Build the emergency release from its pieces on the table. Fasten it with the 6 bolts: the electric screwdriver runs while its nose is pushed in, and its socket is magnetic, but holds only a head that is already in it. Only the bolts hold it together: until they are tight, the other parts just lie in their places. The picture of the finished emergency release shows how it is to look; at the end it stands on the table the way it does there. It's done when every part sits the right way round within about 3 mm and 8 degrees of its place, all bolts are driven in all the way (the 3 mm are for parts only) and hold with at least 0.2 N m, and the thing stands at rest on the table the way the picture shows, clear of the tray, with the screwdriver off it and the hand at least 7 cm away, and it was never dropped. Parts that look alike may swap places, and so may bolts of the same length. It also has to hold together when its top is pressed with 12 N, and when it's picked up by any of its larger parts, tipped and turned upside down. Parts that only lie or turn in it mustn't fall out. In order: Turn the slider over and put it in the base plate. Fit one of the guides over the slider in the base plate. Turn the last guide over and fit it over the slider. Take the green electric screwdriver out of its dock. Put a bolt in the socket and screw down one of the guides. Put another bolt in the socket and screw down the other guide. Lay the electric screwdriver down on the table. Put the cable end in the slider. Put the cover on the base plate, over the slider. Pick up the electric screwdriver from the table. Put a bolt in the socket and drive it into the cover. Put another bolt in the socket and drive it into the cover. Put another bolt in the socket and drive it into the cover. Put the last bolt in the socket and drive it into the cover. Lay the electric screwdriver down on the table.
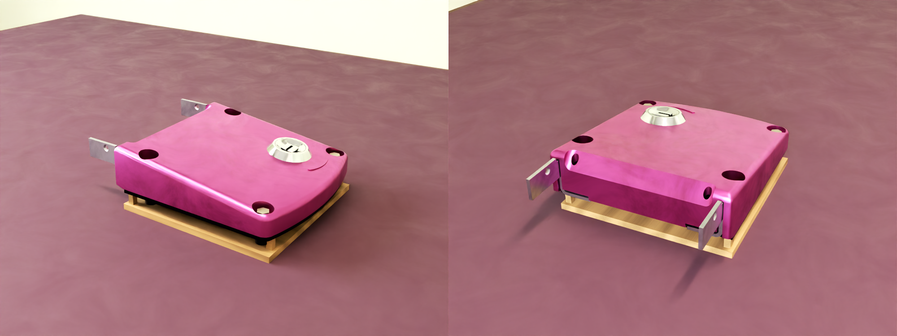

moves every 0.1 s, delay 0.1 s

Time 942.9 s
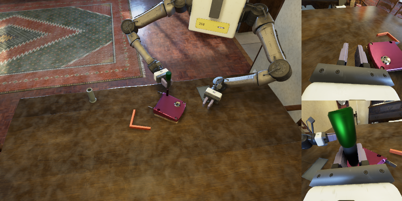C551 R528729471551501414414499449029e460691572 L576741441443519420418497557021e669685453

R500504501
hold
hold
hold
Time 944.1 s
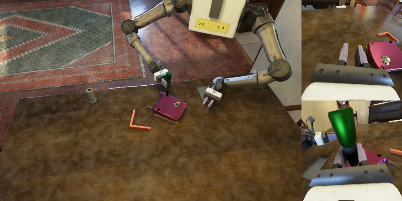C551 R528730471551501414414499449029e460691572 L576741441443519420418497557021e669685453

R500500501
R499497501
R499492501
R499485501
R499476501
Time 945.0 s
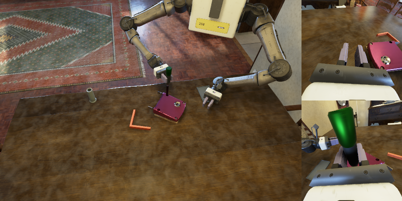C551 R527719472551501414414499449029e458687575 L576741441443519420418497557021e669685453

hold
R500499500
hold
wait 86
R500497500
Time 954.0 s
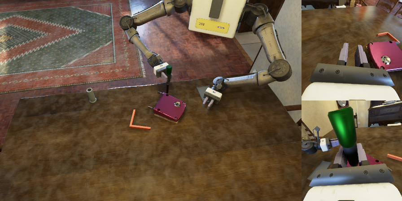C551 R528717472551501414414499449029e458686575 L576741441443519420418497557021e669685453

R500494499
R499488497500499502500
R498485494499499506500
R495491490499498512500
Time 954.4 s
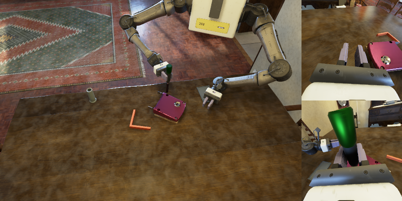C551 R527714471551502414414497449029e458685575 L576741441443519420418497557021e669685453

R492501487499496518500
R490509485500495522500
R488513484500495524500
R485516485500494525500
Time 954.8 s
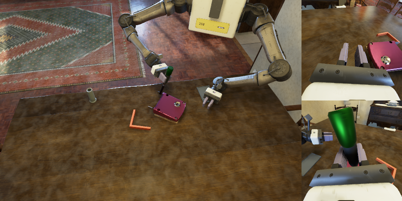C551 R524716466554516417421474444029e457682572 L576741441443519420418497557021e669685453

R483517485500494525500
R481517486501494525500
R480516486502493525500
R476517486503493525500e500472477
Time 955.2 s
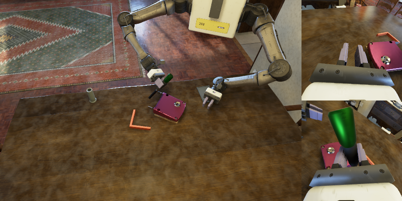C551 R516724460552536422441449437029e456675565 L576741441443519420418497557021e669685453

R475519487503492525500e502479479
R472519488504492524500e503490485
R471519490505491524500
R469520493506491523500
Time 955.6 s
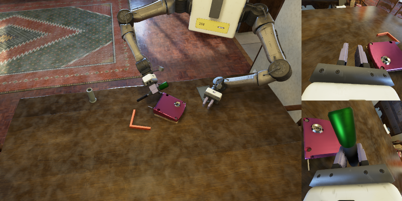C551 R504732455544557430470436429029e457667557 L576741441443519420418497557021e669685453

R469521496506490522500
R468521498507490522500
R468520500508489521500
R468520501510489520500
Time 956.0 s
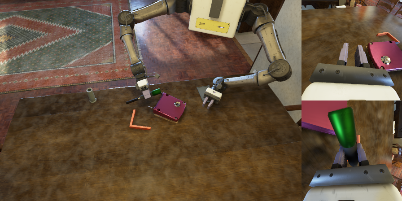C551 R489743454530578444506440420029e459667551 L576741441443519420418497557021e669685453

R467521503511489519500
R467522505512488518500
R467522508513487516500
R467521511515487515500e508501483
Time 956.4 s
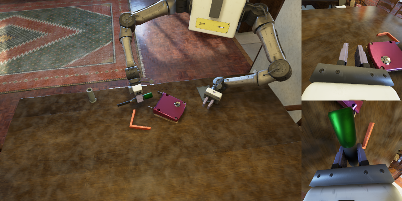C551 R474752457516592463534460415029e461668545 L576741441443519420418497557021e669685453

R467520513516487514500
R469517516517487512500
R471517518518487509500
R475518518517488507500
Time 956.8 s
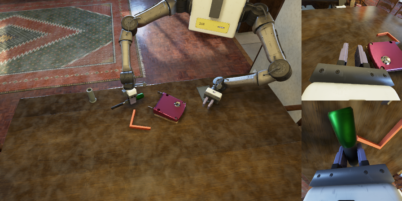C551 R462758462505599485553485416029e464669540 L576741441443519420418497557021e669685453

R480520516514490505500
R488522511509494504500
R494524505504497502500
R499521501
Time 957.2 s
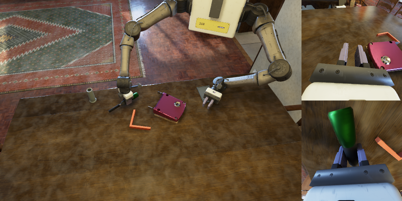C551 R454768468499600503563503423029e470676534 L576741441443519420418497557021e669685453

R500516500500500500500
R499510499
R499507499
hold
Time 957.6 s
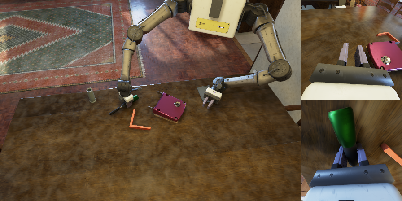C551 R454773468499600504563503423029e472680532 L576741441443519420418497557021e669685453

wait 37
R501502499
hold
hold
hold
hold
hold
hold
hold
R501502499500500501521
hold
hold
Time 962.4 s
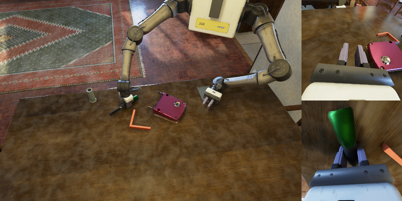C551 R454774468499600505564504423029e473680531 L576741441443519420418497557021e669685453

R500502500
hold
hold
hold
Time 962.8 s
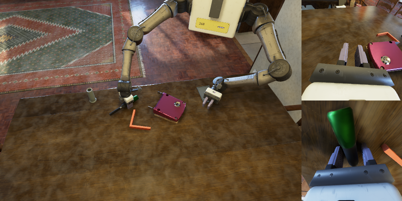C551 R454774468499600504564504423050e473680532 L576741441443519420418497557021e669685453

R500500500
R500498500
R500490500
R500480500
R499473499
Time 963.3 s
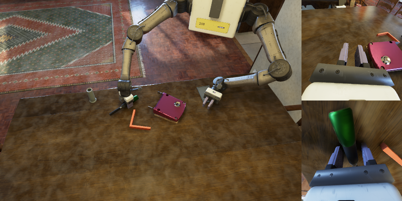C551 R454771468499600504564504423050e472679532 L576741441443519420418497557021e669685453

R499473500e490478505
R500480500
R500489500
hold
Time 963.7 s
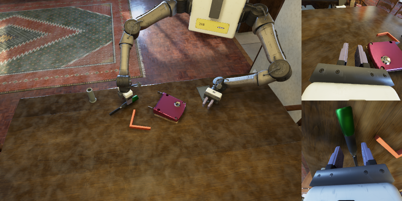C551 R454761468499600504563504423050e468671535 L576741441443519420418497557021e669685453

hold
R500500500
hold
hold
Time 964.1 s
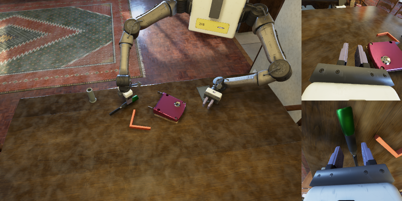C551 R454761468499600504563504423050e468670535 L576741441443519420418497557021e669685453

hold
hold
hold
hold
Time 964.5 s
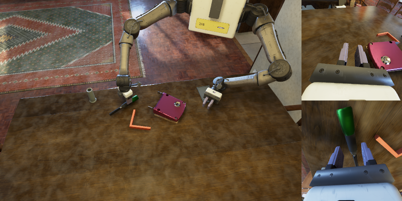C551 R454761468499600504563504423050e468670535 L576741441443519420418497557021e669685453

done
